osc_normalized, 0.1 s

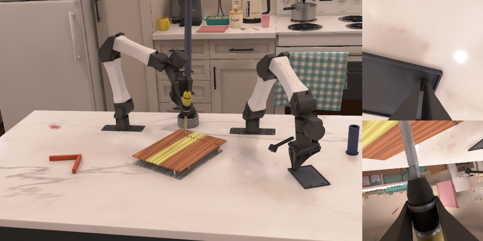R 244 44 940, 75 47 -46, -53 85 1, 32. L 418 473 776, -4 8 -100, -90 -44 0, 7. Camera 2036 417 1634, -90 -20 -38, -19 98 -6

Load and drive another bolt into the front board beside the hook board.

[-0.001, 0.007, -0.001, -0.011, 0.005, -0.004, 0.27, 0.000, 0.000, 0.000, 0.000, 0.000, 0.000, 1.00]
